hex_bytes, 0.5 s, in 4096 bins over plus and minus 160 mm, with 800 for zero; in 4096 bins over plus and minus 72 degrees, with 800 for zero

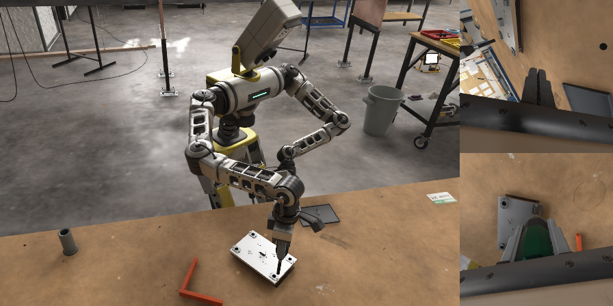R 162 752 633, 3 100 -1, -30 0 -95, 35. L 225 854 907, -4 53 -85, 51 74 44, 2. Base. Camera 925, 1 57 82, 100 -2 0

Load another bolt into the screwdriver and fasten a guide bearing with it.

800800800800800800C5F8746F08199166C1BEEFFF800800800
